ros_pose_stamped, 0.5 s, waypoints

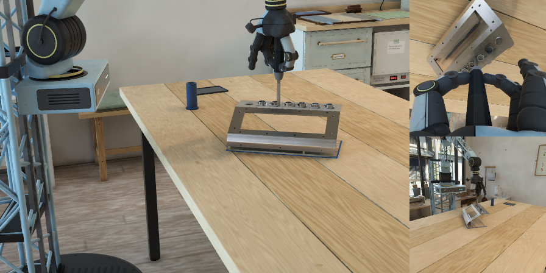R 688 54 222, 5 9 -99, -43 90 6, 21, tips 0 -26 157, 30 95 177, 0 19 159, -30 95 176. Camera 409 -1680 579, 3 95 -31, 100 -4 -3
pose: {position: {x: 0.6876, y: 0.0539, z: 0.2221}, orientation: {x: -0.221, y: 0.974, z: 0.036, w: 0.034}}
gripper: {position: 0.0212}
thumb: {thumb_x: 0.0000, thumb_y: -0.0260, thumb_z: 0.1573}
index: {index_x: 0.0303, index_y: 0.0949, index_z: 0.1765}
middle: {middle_x: 0.0000, middle_y: 0.0185, middle_z: 0.1595}
ring: {ring_x: -0.0303, ring_y: 0.0946, ring_z: 0.1763}

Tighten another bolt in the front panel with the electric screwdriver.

pose: {position: {x: 0.6877, y: 0.0540, z: 0.2189}, orientation: {x: -0.220, y: 0.974, z: 0.037, w: 0.034}}
gripper: {position: 0.0065}
thumb: {thumb_x: 0.0000, thumb_y: -0.0137, thumb_z: 0.1519}
index: {index_x: 0.0303, index_y: 0.0952, index_z: 0.1764}
middle: {middle_x: 0.0000, middle_y: -0.0023, middle_z: 0.1482}
ring: {ring_x: -0.0303, ring_y: 0.0946, ring_z: 0.1759}
